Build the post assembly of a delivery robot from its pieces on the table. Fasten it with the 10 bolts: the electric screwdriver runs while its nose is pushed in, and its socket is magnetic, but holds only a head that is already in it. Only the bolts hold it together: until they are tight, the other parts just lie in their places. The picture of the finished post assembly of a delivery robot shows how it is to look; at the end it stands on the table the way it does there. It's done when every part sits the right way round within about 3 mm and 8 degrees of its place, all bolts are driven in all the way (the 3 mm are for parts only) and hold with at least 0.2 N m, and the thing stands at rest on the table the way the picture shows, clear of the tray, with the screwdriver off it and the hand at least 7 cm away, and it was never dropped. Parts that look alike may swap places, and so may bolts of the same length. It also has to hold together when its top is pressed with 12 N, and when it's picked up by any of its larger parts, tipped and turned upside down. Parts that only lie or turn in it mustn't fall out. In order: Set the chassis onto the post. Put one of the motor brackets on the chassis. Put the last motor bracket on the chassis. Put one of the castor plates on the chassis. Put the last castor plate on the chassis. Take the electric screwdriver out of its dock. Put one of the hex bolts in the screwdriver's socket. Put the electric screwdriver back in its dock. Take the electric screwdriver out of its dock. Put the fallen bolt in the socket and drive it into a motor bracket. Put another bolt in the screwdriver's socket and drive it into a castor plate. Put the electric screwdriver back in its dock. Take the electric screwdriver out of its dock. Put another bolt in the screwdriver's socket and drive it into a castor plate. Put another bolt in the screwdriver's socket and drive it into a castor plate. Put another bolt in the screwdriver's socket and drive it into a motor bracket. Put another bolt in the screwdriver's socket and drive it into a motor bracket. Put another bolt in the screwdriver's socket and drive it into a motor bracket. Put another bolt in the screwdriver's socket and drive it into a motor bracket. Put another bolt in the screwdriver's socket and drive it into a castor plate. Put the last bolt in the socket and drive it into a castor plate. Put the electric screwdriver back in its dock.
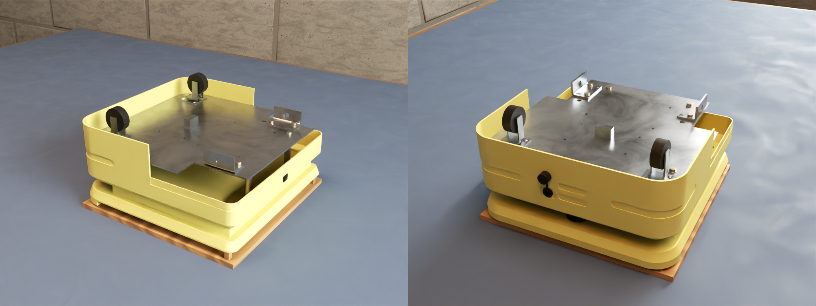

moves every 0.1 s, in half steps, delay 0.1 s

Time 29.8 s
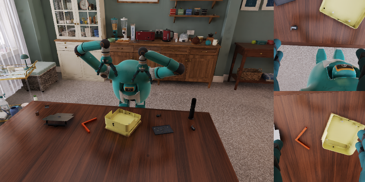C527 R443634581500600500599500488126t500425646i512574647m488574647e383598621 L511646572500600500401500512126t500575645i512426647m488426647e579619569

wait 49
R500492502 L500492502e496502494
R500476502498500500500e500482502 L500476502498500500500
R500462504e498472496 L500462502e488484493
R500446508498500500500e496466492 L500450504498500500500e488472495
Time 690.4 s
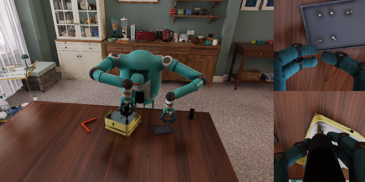C527 R484683515497600502400497501022t500480646i512520646m488518647e425625558 L563720539500600500400500498005t500511629i512489630m488489630e627642571

R497508499
R497508499m500477489
R497510499
hold
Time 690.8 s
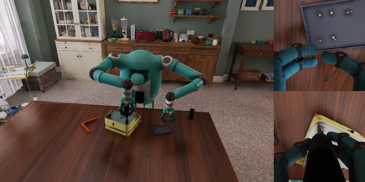C527 R484684515497600502400497501022t500480646i512520646m488518647e425625558 L563720539500600500400500498005t500511629i512489630m488489630e627642571

R498508501
R498508501
R497510499
hold
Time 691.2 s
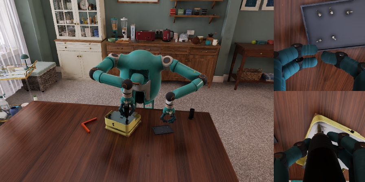C527 R484684515497600501400497501022t500480646i512520646m488518647e425625558 L563720539500600500400500498005t500511629i512489630m488489630e627642571

R498510501
hold
hold
hold
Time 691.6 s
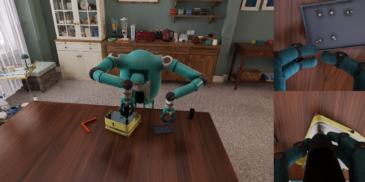C527 R484684515497600501400497501021t500480646i512520646m488518647e425625558 L563720539500600500400500498005t500511629i512489630m488489630e627642571

hold
hold
hold
R497510499
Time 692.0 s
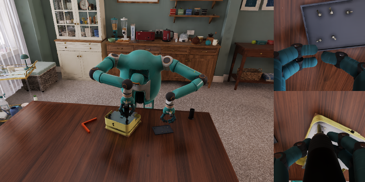C527 R484684515497600501400497501021t500480646i512520646m488518647e425625558 L563720539500600500400500498005t500511629i512489630m488489630e627642571

hold
hold
hold
hold
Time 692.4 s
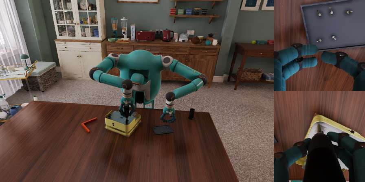C527 R484684515497600501400497501021t500480646i512520646m488518647e425625558 L563720539500600500400500498005t500511629i512489630m488489630e627642571

hold
hold
hold
hold
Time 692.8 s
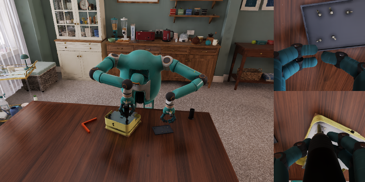C527 R484684515497600501400497501021t500480646i512520646m488518647e425625558 L563720539500600500400500498005t500511629i512489630m488489630e627642571

hold
hold
hold
hold
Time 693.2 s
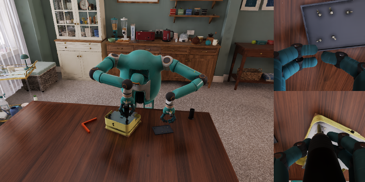C527 R484684515497600501400497501021t500480646i512520646m488518647e425625558 L563720539500600500400500498005t500511629i512489630m488489630e627642571

hold
hold
hold
hold
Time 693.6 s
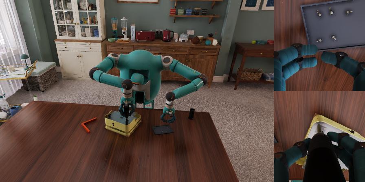C527 R484684515497600501400497501021t500480646i512520646m488518647e425625558 L563720539500600500400500498005t500511629i512489630m488489630e627642571

hold
hold
hold
hold
